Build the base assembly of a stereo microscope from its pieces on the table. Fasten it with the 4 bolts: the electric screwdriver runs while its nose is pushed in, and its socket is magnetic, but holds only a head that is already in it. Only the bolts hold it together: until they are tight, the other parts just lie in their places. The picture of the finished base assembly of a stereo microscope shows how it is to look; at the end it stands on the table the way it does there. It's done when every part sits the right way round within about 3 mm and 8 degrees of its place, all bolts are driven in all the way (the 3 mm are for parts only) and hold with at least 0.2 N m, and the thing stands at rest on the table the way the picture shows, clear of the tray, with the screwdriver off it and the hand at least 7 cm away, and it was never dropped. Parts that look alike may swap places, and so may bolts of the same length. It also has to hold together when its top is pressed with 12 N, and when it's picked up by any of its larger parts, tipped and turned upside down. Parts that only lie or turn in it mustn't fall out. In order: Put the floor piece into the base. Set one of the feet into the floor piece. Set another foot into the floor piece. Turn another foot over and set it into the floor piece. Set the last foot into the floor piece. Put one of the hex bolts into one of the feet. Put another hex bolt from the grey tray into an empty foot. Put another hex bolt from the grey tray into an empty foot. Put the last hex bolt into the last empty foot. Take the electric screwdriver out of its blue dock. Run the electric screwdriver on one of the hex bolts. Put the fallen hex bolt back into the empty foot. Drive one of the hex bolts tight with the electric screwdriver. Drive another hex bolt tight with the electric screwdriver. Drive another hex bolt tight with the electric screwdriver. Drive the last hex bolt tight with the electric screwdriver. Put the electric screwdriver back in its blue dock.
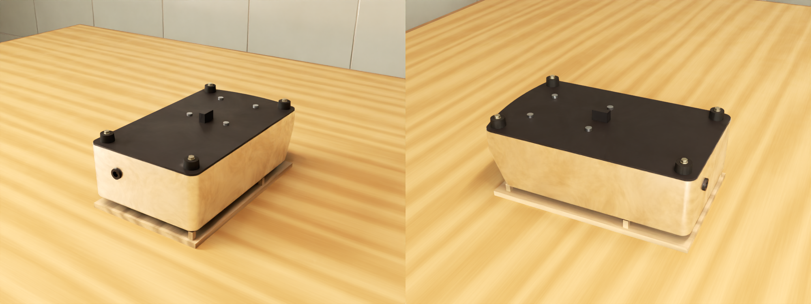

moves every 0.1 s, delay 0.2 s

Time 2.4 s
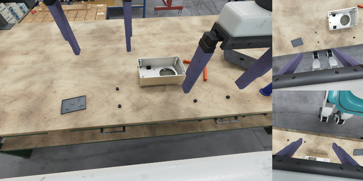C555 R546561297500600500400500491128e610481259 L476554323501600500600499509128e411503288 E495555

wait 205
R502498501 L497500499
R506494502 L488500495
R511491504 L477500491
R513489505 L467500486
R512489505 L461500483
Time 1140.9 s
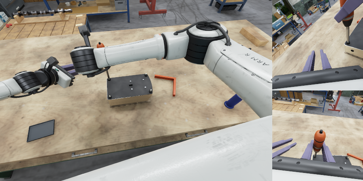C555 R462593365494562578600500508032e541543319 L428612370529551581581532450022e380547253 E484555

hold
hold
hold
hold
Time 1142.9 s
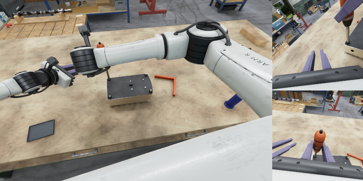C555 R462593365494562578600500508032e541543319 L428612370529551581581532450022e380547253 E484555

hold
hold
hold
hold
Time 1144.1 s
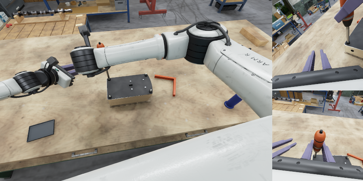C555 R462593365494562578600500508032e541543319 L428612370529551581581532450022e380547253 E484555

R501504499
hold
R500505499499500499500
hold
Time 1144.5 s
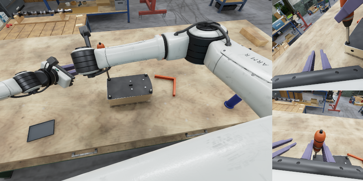C555 R462593365493562578600501508032e541544319 L428612370529551581581532451022e380547253 E484555

R501505499
hold
R501505500
hold
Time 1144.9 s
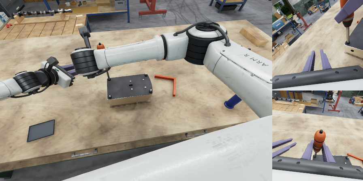C555 R462594365493562578600500508032e541544319 L428612370529551581581532451022e380547253 E484555

R501505499
R501506499
hold
hold
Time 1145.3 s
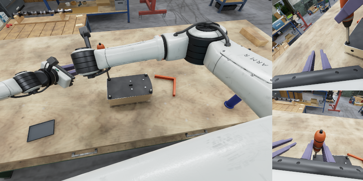C555 R462594365493562578600501508032e541544319 L428612370529551581581532451022e380547253 E484555

hold
hold
hold
Re501515497
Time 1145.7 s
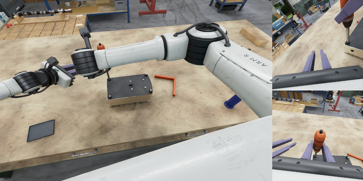C555 R462594365493562578600501508032e541544319 L428612370529551581581532451022e380547253 E484555

hold
R501506500
hold
hold
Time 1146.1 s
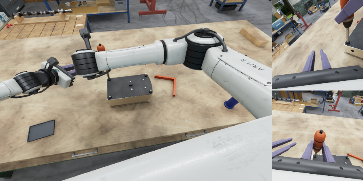C555 R462595365493562578600500508032e541548318 L428613370529551581581532450022e380547253 E484555

hold
R501506499
hold
R501506500
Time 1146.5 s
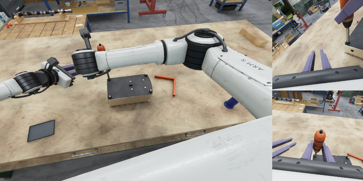C555 R462595365493562578600500508032e541548318 L428613370529551581581532451022e380548253 E484555

R501507500
hold
hold
hold
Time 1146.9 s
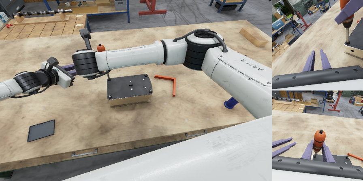C555 R462595365493562578600501508032e541548318 L428613370529551581581532451022e380548253 E484555

hold
R501507500
hold
hold
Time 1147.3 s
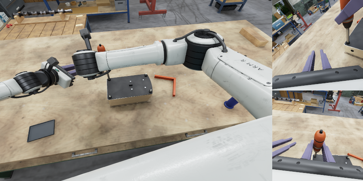C555 R462595365493562578600501508032e541548318 L428613370529551581581532451022e380548253 E484555

hold
hold
hold
R501507499
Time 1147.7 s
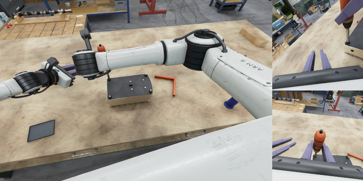C555 R462595365493562578600501508032e541548318 L428613370529551581581532451022e380548253 E484555

hold
hold
hold
hold
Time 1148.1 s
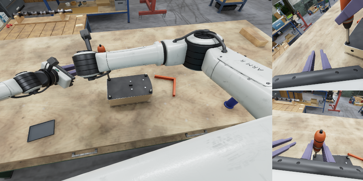C555 R462595365493562579600501508032e541549318 L428613370529551581581532451022e380548253 E484555

R501507500
hold
hold
hold
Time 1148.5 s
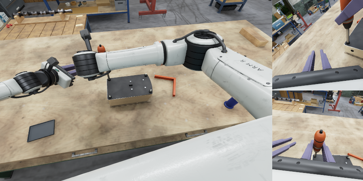C555 R462596365493562578600501508032e541549318 L428613370529551581581532451022e380548253 E484555

hold
hold
R501507500
hold
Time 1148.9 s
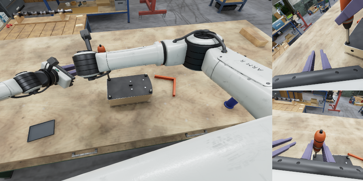C555 R462596365493562578600501508032e541549318 L428613370529551581581532451022e380548253 E484555

hold
hold
hold
R501507499
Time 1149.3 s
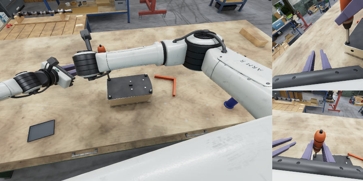C555 R462596365493562578600501508032e541549318 L428613370529551581581532451022e380547253 E484555

hold
hold
R501507500
hold
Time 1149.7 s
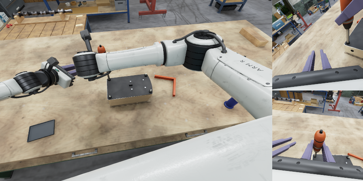C555 R462596365493562579600501508032e541549318 L428613370529551581581532451022e380547253 E484555

hold
hold
hold
R501507500
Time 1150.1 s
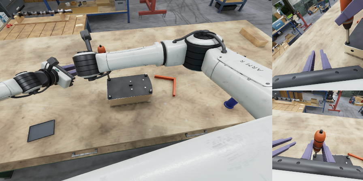C555 R462596365493562578600501508032e541549318 L428613370529551581581532451022e380547253 E484555

hold
hold
hold
hold
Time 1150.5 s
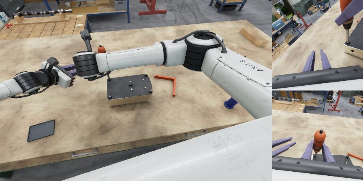C555 R462596365493562578600501508032e541549318 L428613370529551581581532451022e380547253 E484555

R501507500
hold
hold
hold
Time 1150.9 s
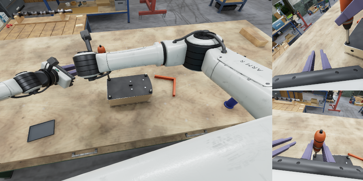C555 R462596365493562578600500508032e541549318 L428613370529551581581532451022e380547253 E484555

hold
hold
Re502534491
hold
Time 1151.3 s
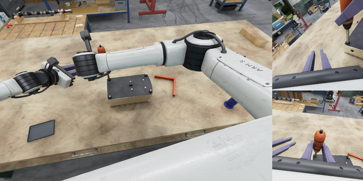C555 R462596365493562578600500508032e541549318 L428613370529551581581532451022e380548253 E484555

hold
R501506500
hold
hold
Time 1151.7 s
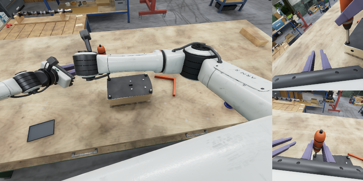C555 R462596365493562579600500508032e541556316 L428612370529551581581532451022e380547253 E484555

hold
hold
hold
hold
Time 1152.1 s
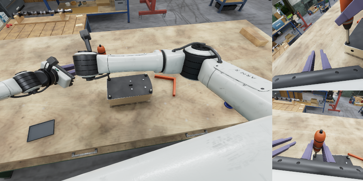C555 R462596365493562578600500508032e541556316 L428612370529551581581532451022e380547253 E484555

hold
hold
R501507500
hold
